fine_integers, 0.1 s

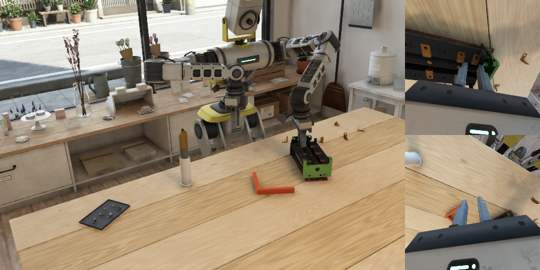R 329 -210 183, 0 -1 -100, -65 76 0, 23. L 434 40 79, -5 14 -99, -91 41 11, 22. Base. Camera 1536 -977 760, -82 42 -40, 48 88 -5
32889,-20969,18293,10821,-29483,84,2299,43375,3954,7922,-16717,26117,2346,2247,0,0,0

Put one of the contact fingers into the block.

32890,-20956,18315,10821,-29484,85,2299,43282,3998,7925,-16734,26125,2403,2812,-6,2,1
